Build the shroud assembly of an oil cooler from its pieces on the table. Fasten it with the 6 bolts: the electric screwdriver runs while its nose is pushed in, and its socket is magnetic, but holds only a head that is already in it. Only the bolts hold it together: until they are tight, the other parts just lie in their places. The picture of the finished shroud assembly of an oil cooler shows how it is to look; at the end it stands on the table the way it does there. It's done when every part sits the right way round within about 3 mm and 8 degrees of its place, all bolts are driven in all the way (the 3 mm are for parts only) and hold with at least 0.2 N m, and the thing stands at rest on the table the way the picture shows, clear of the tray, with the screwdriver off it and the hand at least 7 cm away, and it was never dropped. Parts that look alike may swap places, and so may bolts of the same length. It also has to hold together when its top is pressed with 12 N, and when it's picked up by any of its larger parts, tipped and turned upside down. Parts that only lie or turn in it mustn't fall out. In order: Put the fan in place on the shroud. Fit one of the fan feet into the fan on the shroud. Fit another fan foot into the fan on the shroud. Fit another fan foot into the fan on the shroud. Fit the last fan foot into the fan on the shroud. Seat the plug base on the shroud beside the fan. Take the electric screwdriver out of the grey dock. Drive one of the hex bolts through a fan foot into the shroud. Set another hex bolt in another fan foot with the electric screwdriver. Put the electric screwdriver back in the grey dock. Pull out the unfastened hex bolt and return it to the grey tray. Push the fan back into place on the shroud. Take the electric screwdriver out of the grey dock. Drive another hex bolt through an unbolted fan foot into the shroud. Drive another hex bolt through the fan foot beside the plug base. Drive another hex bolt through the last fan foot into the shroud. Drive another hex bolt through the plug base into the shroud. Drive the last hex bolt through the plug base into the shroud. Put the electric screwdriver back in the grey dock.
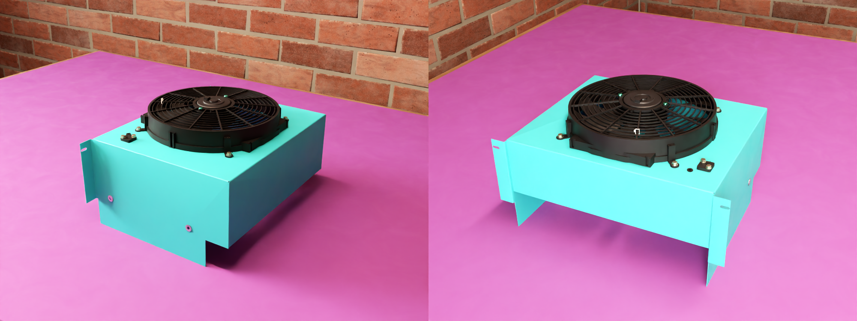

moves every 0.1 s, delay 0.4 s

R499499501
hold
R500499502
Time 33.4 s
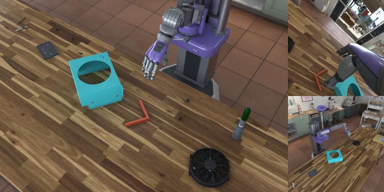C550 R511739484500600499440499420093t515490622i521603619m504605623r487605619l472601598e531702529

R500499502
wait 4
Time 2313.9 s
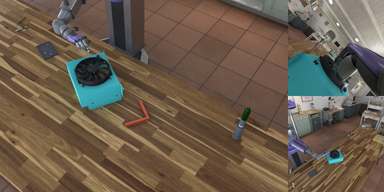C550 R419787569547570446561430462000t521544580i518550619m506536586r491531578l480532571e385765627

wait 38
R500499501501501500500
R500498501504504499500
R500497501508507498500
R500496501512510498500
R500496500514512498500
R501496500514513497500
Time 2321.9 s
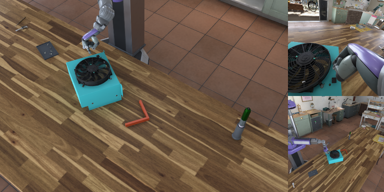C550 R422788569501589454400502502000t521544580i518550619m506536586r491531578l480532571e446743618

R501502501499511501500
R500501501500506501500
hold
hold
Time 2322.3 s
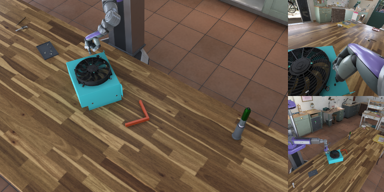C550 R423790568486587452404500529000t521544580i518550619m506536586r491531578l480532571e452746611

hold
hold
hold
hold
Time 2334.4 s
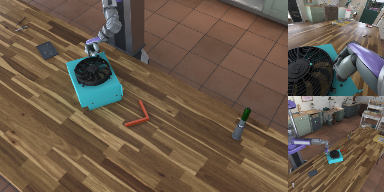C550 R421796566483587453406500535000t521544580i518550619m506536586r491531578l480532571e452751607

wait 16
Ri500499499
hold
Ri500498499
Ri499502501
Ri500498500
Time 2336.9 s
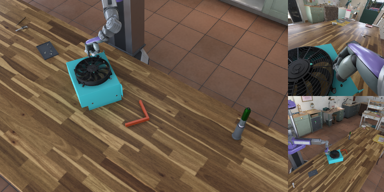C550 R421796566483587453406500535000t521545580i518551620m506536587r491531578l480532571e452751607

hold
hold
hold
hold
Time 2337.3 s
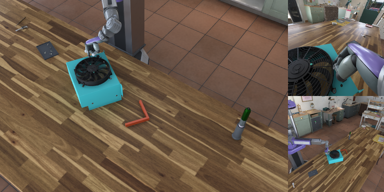C550 R421796566483587453406500535000t521545580i518550619m506536587r491531578l480532571e452751607

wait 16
R499499501
hold
Ri500499500
hold
hold
hold
hold
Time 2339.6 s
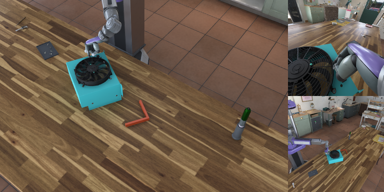C550 R421796566483587453406500535000t521545580i518550619m506536587r491531578l480532571e452751608

hold
hold
hold
hold
Ri500501500
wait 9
R498499501
hold
R498499500
R498499500
R498499501
hold
hold
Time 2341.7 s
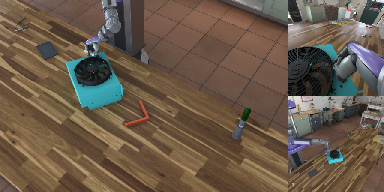C550 R420796566483587453406500535000t521545580i518550619m506536587r491531578l480532571e451751607

hold
hold
hold
hold
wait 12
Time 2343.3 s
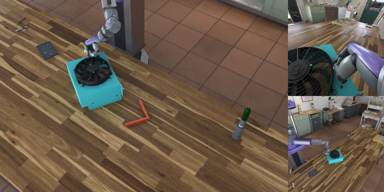C550 R420796566483587453406500535000t521545580i518550619m506536587r491531578l480532571e451751608

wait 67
R501499501
R502499501
R501499500
R499499500
R498499500
R497499499i500499500
hold
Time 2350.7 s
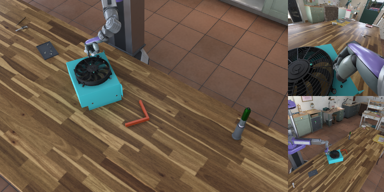C550 R421796566483587453406500535000t521545580i518550619m506536587r491531578l480532571e452751607

R498499500
hold
hold
R499500500
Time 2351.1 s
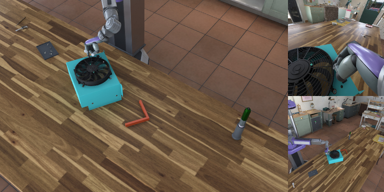C550 R420796566483587453406500535000t521545580i518550619m506536587r491531578l480532571e451751607

hold
hold
hold
hold
hold
Ri500499500
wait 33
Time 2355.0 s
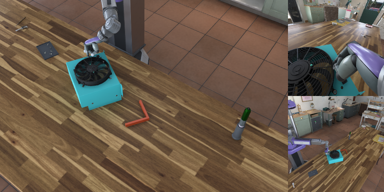C550 R420796566482587453406500535000t521545580i518550619m506536587r491531578l480532571e451751607

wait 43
R498500500
hold
hold
hold
hold
hold
hold
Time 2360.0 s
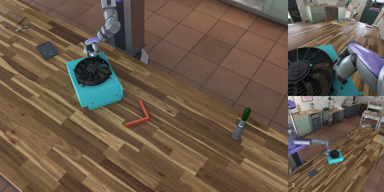C550 R420796566483587453406500535000t521545580i518550619m506536587r491531578l480532571e451751607

Ri500501500
hold
hold
hold
hold
hold
Ri500501500
Ri500502501
hold
hold
hold
hold
hold
hold
hold
hold
Ri499502501
hold
hold
hold
hold
Ri499503501
hold
hold
hold
hold
hold
hold
hold
hold
hold
hold
hold
hold
hold
hold
hold
Ri499504501
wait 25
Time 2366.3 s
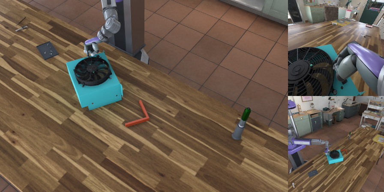C550 R420796566483587453406500535000t521545580i518550619m506536587r491531578l480532571e451751607

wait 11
R499499501
R500499501
R501498502i500502500
R501495504
R500489505i500499500
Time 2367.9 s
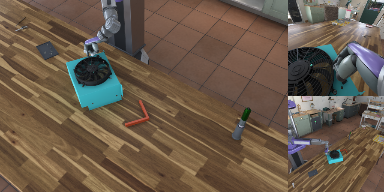C550 R420796566483587453406500535000t521545580i518550619m506536587r491531578l480532571e451751607

R500483506
R500482505
R501486503i500497499
R501492502
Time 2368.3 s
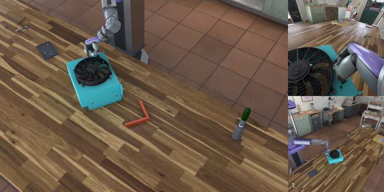C550 R420794567483587453406500535000t521545580i517553620m506536587r491531578l480532571e451749608

R500496501
hold
hold
hold
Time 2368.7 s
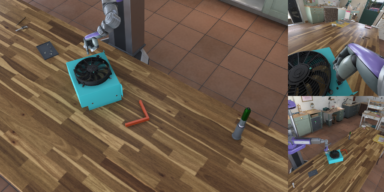C550 R420788568483587453406500535000t521545580i518551620m506536587r491531578l480532571e451744610

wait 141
R500493501
R500485501
R500478501
R499474501
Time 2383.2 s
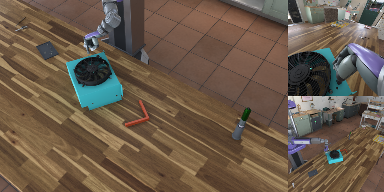C550 R420788568483587453406500535000t521545580i518550619m506536587r491531578l480532571e451744610

R499475501
R499479501
R500486501
hold
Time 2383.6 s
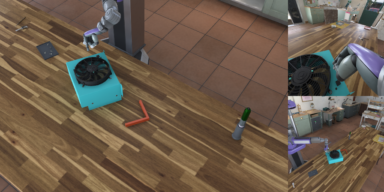C550 R421780569483587453406500535000t521545580i518550619m506536587r491531578l480532571e451737610

hold
hold
hold
hold
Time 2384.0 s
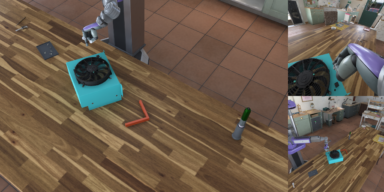C550 R421774569483587453406500535000t521545580i518550619m506536587r491531578l480532571e451732610

B500501500
B500506500
B499513500
B498521500
R500499500 B497528500
B497535500
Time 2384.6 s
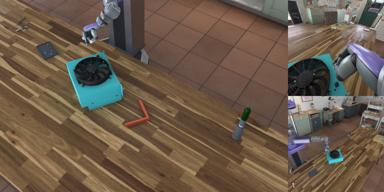C550 R421774568483587453406500535000t521545580i518550619m506536587r491531578l480532571e452733609

B497541500
B496547501
B496552501
B496557500
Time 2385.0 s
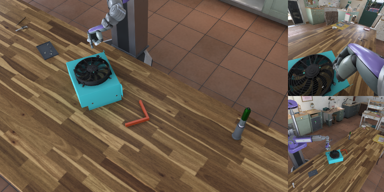C550 R431774562483587453406500535000t521545580i518550619m506536587r491531578l480532571e462733603

B495560500
B494563500
B495565501
B495567501
